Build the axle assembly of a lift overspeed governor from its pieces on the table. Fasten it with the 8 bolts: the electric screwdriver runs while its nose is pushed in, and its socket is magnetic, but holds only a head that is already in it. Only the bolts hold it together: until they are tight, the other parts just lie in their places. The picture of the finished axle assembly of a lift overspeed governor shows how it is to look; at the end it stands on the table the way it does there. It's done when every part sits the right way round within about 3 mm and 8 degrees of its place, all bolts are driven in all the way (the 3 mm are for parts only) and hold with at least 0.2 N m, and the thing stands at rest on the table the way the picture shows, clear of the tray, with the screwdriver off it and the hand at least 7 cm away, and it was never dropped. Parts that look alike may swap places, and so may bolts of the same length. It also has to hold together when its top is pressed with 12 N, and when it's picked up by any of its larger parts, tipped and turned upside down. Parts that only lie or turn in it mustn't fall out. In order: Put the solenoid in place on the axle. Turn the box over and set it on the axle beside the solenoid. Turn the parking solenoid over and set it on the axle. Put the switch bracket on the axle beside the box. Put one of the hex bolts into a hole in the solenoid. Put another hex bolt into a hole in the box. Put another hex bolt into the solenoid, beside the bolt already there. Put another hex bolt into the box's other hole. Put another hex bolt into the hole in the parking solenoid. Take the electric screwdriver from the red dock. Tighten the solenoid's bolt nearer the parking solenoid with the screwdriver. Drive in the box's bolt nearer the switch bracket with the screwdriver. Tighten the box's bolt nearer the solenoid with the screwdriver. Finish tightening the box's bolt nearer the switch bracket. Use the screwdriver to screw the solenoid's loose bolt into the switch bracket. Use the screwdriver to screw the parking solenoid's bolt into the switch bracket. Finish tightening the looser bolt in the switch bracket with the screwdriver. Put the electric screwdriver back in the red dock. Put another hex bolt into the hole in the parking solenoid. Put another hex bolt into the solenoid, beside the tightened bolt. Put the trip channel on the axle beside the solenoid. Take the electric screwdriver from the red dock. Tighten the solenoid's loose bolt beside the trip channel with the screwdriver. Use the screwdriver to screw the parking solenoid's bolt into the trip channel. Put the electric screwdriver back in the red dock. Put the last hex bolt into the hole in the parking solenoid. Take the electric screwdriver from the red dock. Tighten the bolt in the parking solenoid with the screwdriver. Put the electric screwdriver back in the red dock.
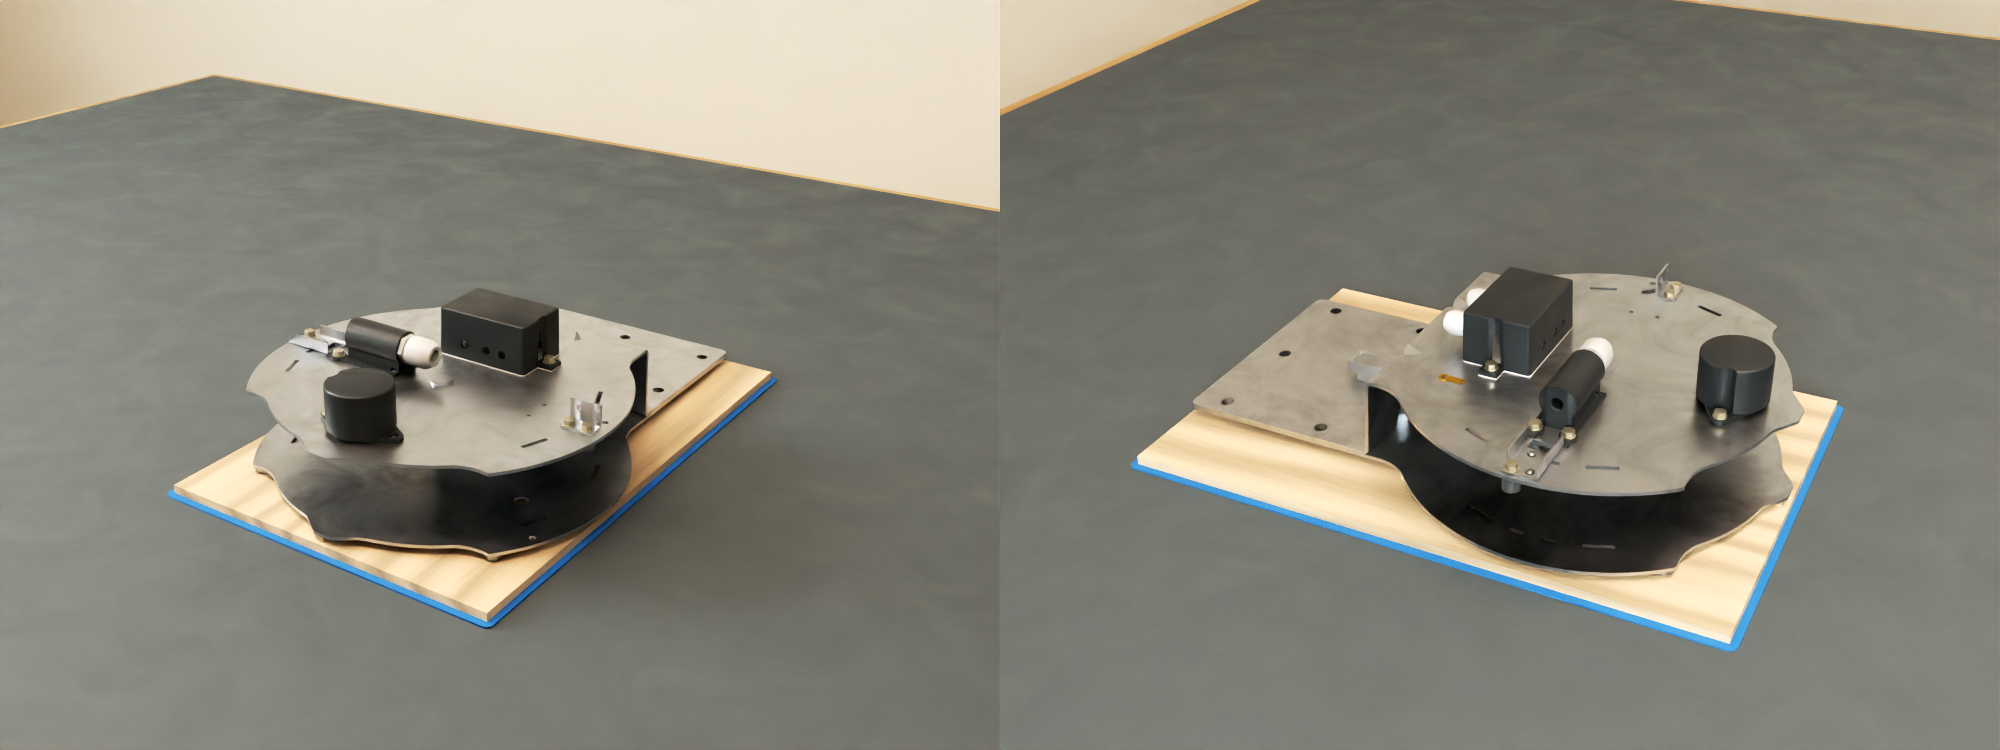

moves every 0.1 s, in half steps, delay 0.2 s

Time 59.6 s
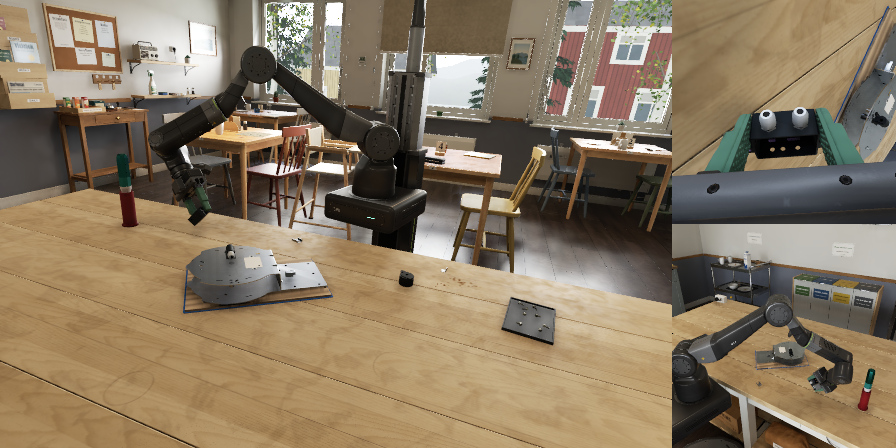C520 R408601536550572452557430457056e446493565

R513498486520552457500
R513498486520552457500
R513498486519550455500
R513498486519550455500
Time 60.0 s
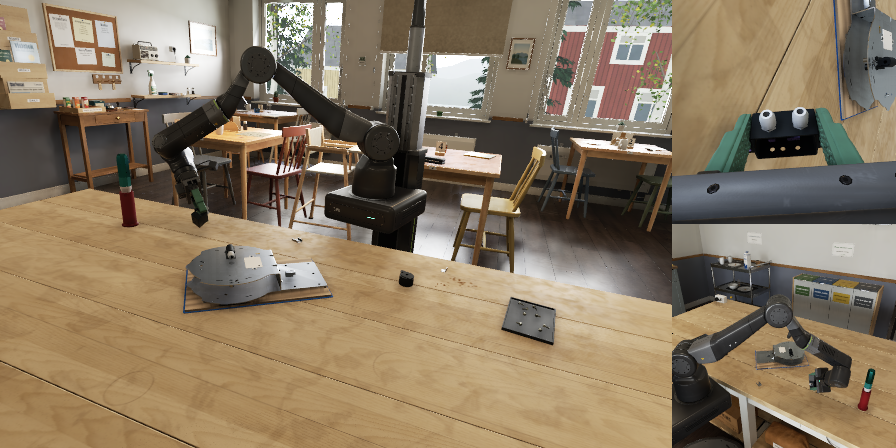C520 R410600533549565442512429431056e445493566

R513498486520548453500
R511498487519546451500
R511500487519546451500
R513502486518546449500
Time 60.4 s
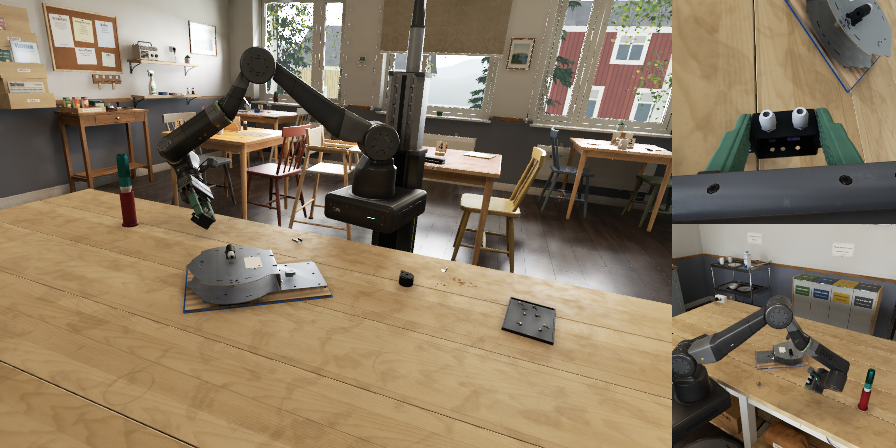C520 R413600529547558433463444426056e445493568

R513502486516544450500
R509506488513540454500
R509510491512532459500
R508516493509524467500
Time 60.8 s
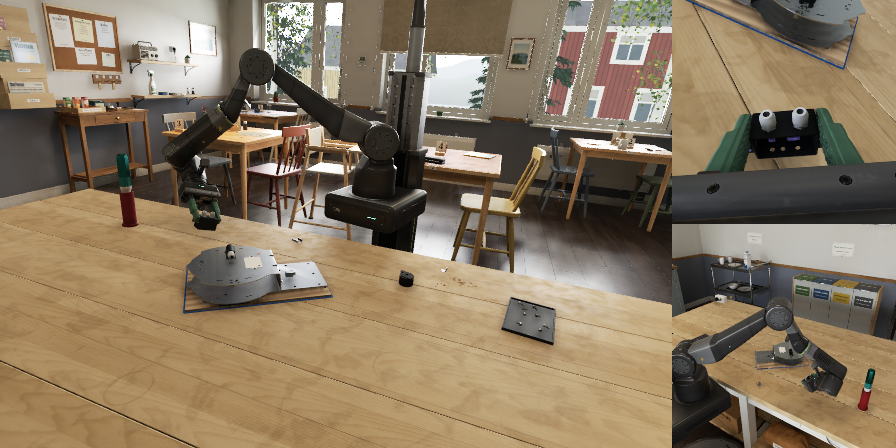C520 R415601526543550425424476440056e444494569

R506518494505516479500
R505516497
R504514500
R503510501
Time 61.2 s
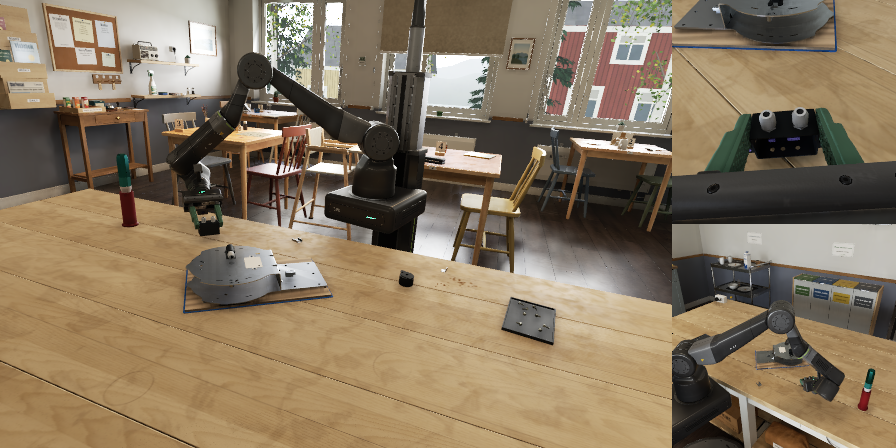C520 R416605524540545420411500455056e442497570

hold
R503500501
hold
hold
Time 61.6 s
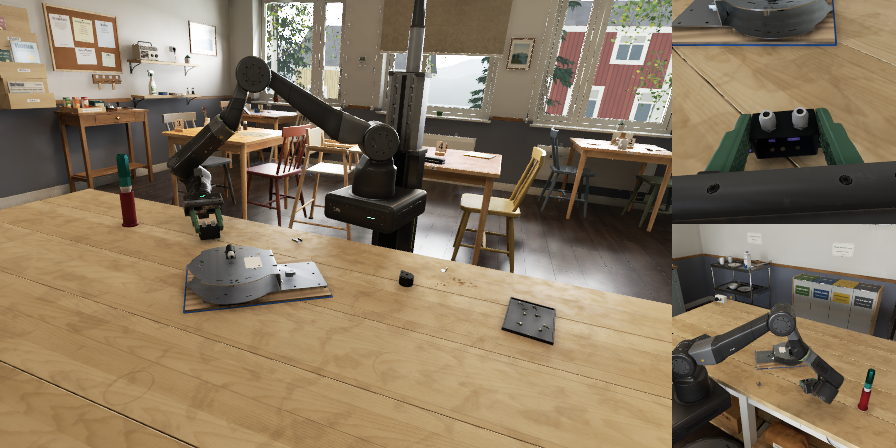C520 R416607524540545420411500455056e441499570

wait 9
R503498501502500499500
R503502501
R500504500
R502508499
R503508501501498502500
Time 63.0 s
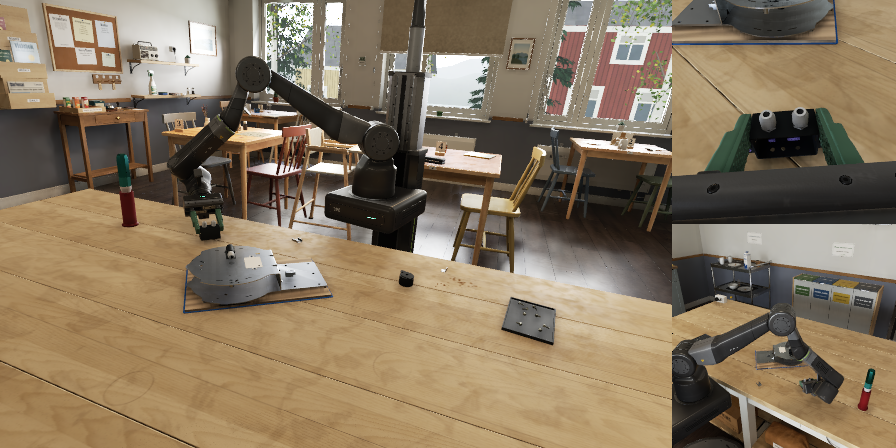C520 R416608524540546421411501455056e441499570

R503504501
R503502501
hold
hold
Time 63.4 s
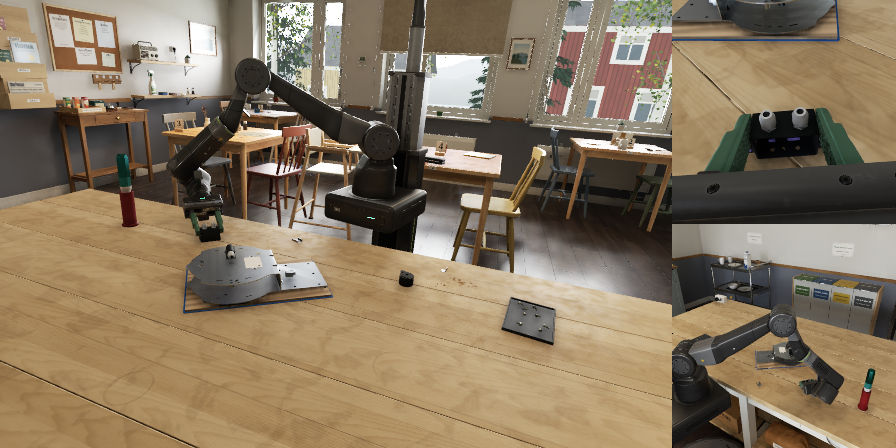C520 R416609524541546421411500454056e441501569

hold
hold
hold
hold
hold
R502502499502500499514
R502502499502500499510
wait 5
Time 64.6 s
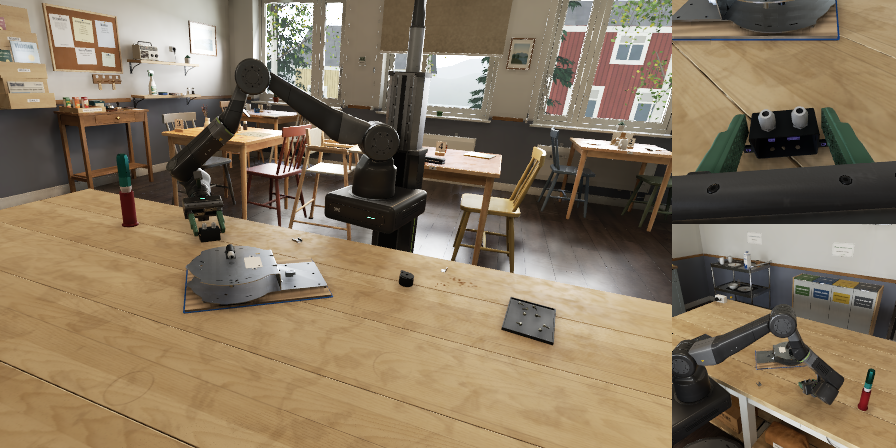C520 R416609524541546421411501454066e441501569

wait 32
R501498502
R500496504
R499492507
R499484510
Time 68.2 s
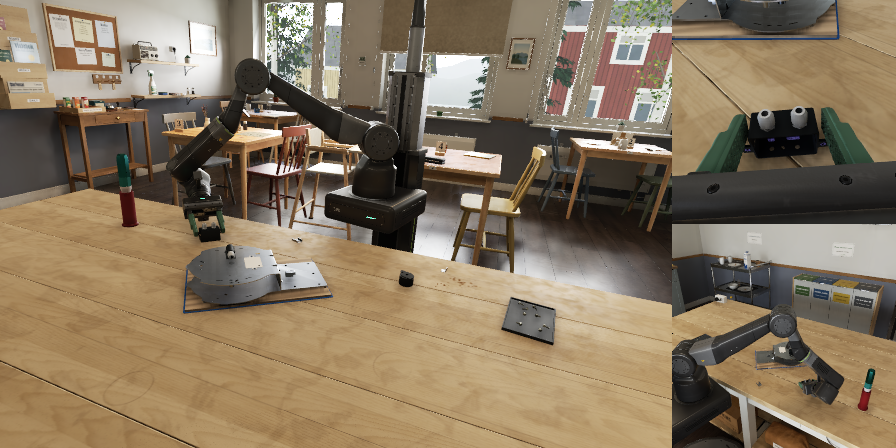C520 R416609524541546421411501454066e441501569

R497476511
R497468511
R498460508
R500458504507500505500
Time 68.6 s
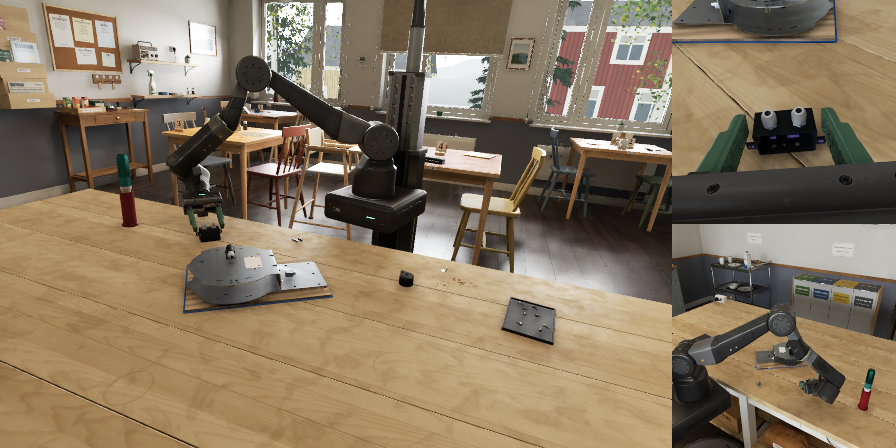C520 R415606526541546421411501455066e441499570

R504458498520500512500
R507466492537500518500
R507476492550500525505
R507484492558500530500
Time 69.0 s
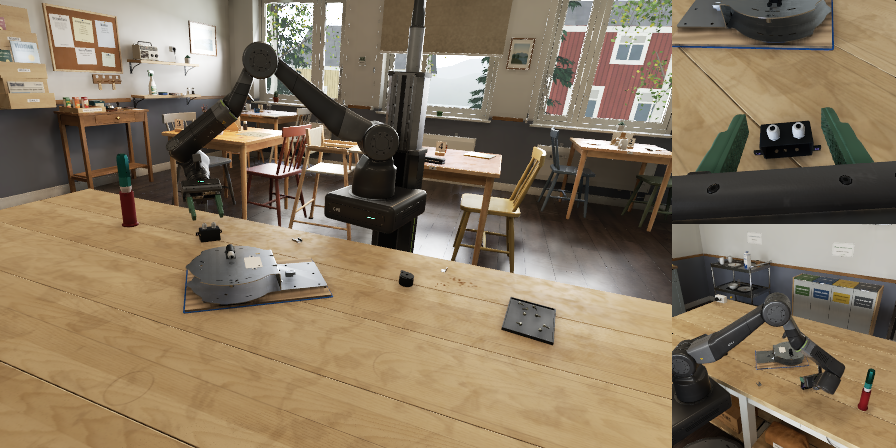C520 R415597527538556426411501455066e446490570

R508488493560500531510
R508492493562500530500
R506496494560500531516
R505498493558498530500
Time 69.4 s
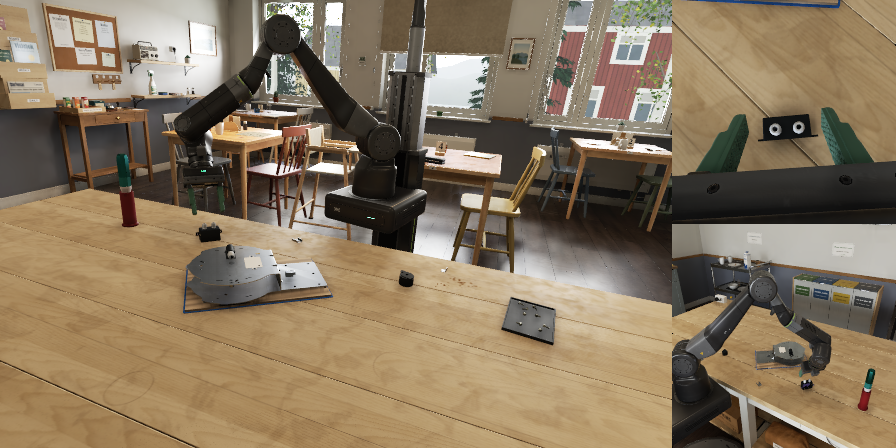C520 R416594525522588457411501455074e462473559

R504498495557498528500
R504502495557500528500
R504504495555500529500
R506508494558500530500
